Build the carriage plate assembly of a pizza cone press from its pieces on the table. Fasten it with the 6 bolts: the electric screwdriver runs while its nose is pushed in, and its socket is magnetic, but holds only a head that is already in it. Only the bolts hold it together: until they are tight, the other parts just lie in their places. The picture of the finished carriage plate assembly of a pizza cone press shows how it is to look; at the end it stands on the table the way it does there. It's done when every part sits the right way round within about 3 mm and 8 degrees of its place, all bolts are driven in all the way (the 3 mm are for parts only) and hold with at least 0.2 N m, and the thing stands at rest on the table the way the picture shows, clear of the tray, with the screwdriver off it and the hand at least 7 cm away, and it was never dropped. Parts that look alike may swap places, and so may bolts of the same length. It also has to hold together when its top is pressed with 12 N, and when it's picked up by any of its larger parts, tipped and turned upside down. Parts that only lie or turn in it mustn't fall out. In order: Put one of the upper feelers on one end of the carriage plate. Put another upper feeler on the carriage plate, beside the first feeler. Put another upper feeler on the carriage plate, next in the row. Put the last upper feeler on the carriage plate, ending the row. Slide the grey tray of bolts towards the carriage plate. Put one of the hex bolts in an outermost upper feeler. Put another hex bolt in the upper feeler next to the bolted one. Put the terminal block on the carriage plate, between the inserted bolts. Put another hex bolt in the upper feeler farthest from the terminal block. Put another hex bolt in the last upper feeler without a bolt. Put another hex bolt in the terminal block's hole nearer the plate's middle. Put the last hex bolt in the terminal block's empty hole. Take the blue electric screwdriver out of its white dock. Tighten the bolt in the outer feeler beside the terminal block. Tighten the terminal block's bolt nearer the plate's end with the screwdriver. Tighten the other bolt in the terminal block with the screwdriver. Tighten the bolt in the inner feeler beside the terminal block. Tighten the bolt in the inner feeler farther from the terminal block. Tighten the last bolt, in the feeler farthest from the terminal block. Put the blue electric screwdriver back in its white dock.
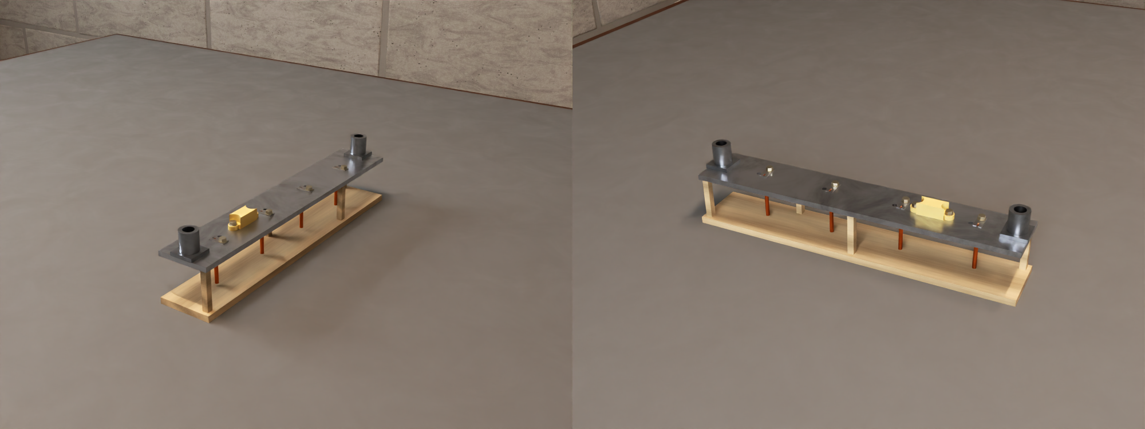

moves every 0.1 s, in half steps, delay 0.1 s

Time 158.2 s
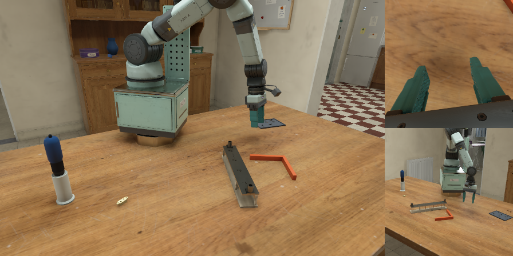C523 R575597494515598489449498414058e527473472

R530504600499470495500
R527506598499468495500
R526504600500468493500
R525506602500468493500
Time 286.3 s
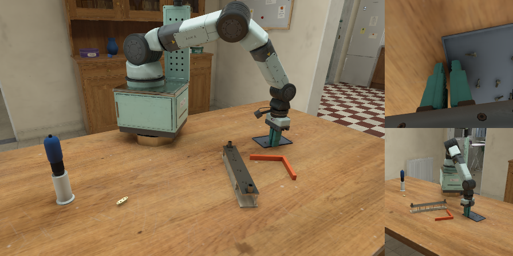C523 R589614477500600500471500596011e534495464

R496484507500536500516
R492488509500546500500
R491490511500554500500e501482519
R490492513500556500500
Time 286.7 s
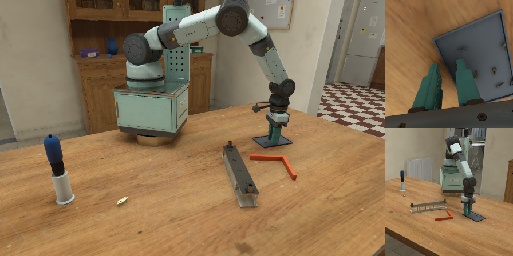C523 R587611478500600500499500600027e534491467

R493492512500558500500
R493494512500558500500
R490494513500558500500
R490494513500558500500
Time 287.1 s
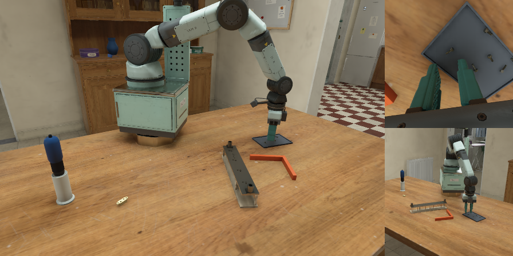C523 R585609481500600500545500589027e535487473

R493496512500558500500
R491498511502558501500
R490500513502556501500
R491500511500554500500
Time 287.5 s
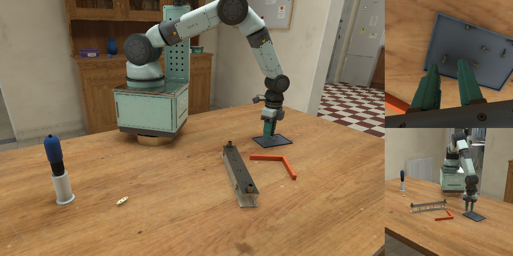C523 R584609484500600500575500566027e535485479

R493500512500552500500
R492502509500546500500
R493504508500538500500
R496504507500530500500
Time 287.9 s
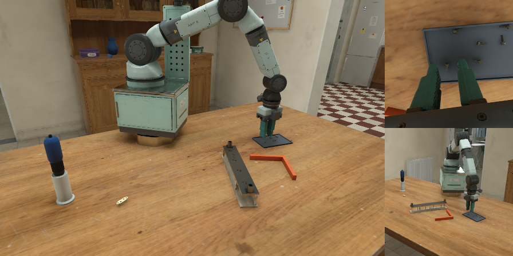C523 R582609486500600500594500535027e536484484

R495506504500526500500
R498508503500516500500
R499510502
hold
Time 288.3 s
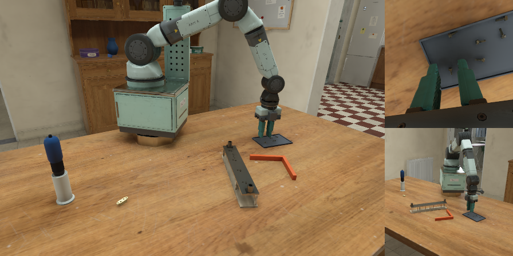C523 R581611487500600500598500520027e536484486

R500502500500500500500
hold
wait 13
R500502500500500500486
R500504500
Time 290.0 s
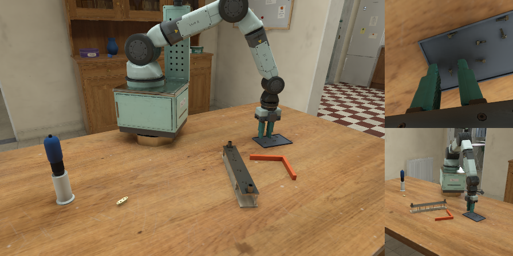C523 R581611487500600500598500520027e536485486

R500508500
R500510500
R500510500
R502508501
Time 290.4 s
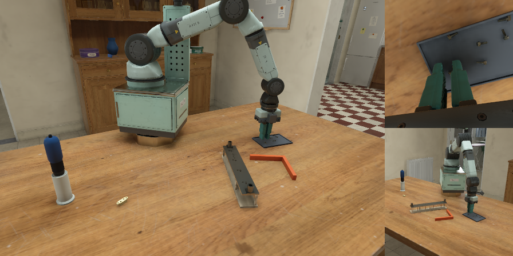C523 R581613487500600500598500520013e537486486

R502508501
R500508500
R500510500
R500510500
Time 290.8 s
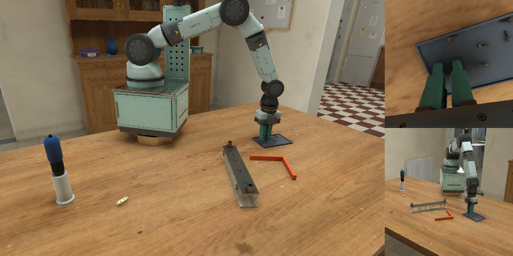C523 R582615487500600500598500520013e538488486

R500508500
R500508500
R500506500
R500504500
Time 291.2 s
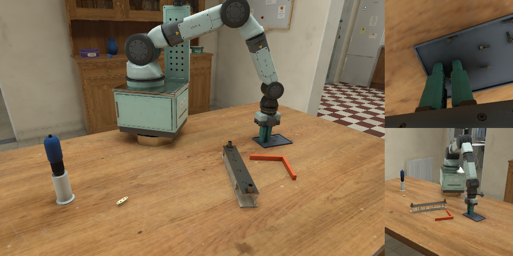C523 R582617487500600500598500520013e538489486

R500504500
R500506500
R500500500
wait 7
R498502499500500500487
hold
hold
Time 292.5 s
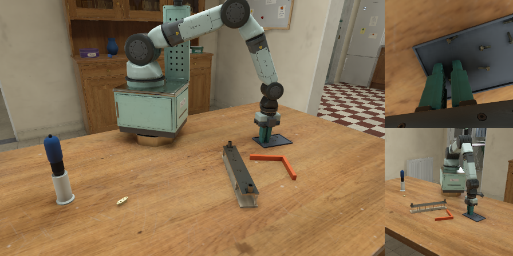C523 R582617487500600500598500520013e538489486

hold
hold
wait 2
R500502500
hold
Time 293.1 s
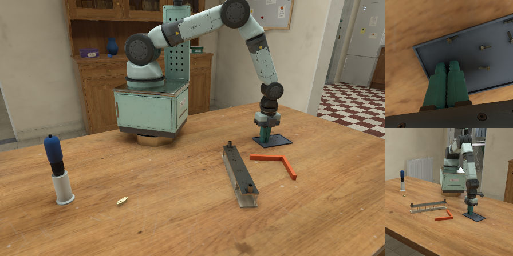C523 R582617487500600500598500520006e538489486

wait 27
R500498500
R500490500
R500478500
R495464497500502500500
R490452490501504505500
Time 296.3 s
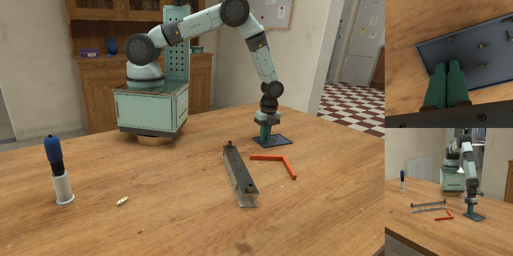C523 R581614487500600500598500520006e537485486

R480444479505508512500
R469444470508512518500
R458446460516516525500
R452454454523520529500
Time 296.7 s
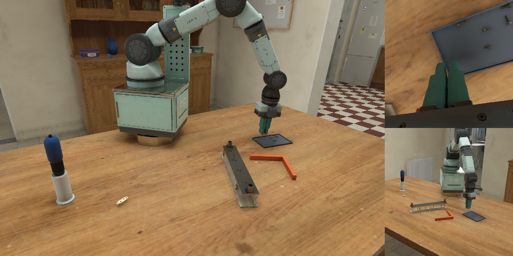C523 R576602482491599504599509513007e532478478

R446460449528524528500
R449468452532526521500
R450474451537528516500
R449480452538528510500
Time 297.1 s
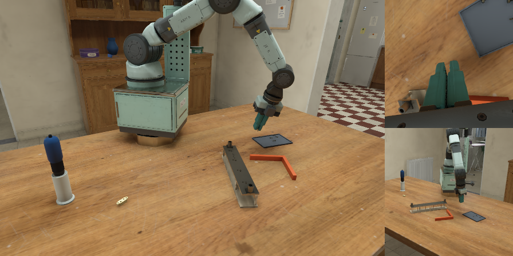C523 R565594472477593528597524499006e524478460

R450482451538528501500
R451484453540530495500
R451492456536530489500
R453496457532532484500
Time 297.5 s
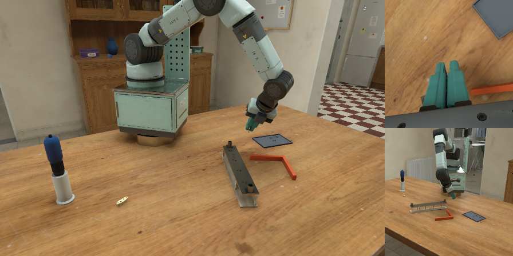C523 R555590462486581557595527486006e510481440

R453500457529534477500
R456504461525532473500
R458510464520532472500
R462514469515530474500
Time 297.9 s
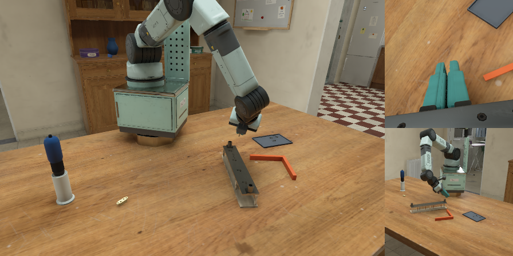C523 R545591453515567572593514467006e489485423

R467518477508524477500
R474522481504520481500
R482528487503514486500
R489530491501510491500
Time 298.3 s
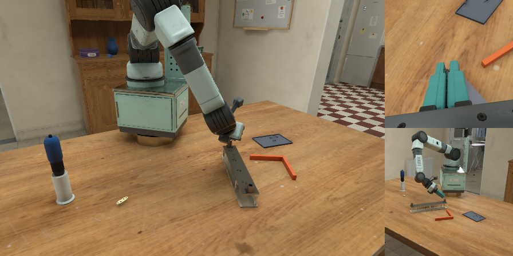C523 R539595448538559571588502452006e474492414

R496524495
R498516499
R500508500500500500500
hold
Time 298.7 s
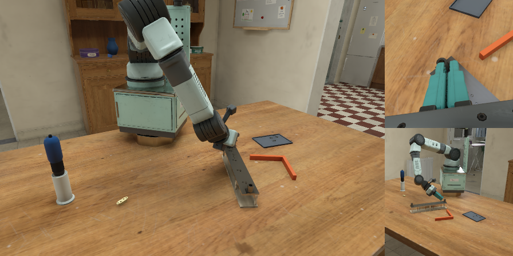C523 R538599448541558570586500449006e472495413

hold
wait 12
R500502500
R500504500
R500504500
